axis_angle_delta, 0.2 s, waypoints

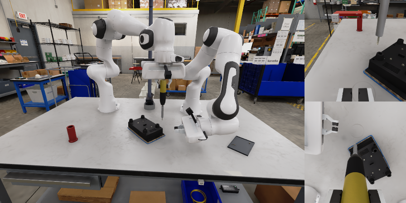R 509 106 331, 1 0 -100, 18 -98 0, 30. L 549 182 118, 0 -99 -13, -100 0 0, 7. Camera 1169 94 487, -94 -6 -34, -6 100 1

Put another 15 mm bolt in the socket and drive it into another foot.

right position: -2.8 -4.3 0.4; rotation: -0.79 0.62 0.00 0.5; gripper: 0.1
left position: -0.1 1.5 0.8; rotation: -0.12 0.03 -0.99 0.2; gripper: 0.9
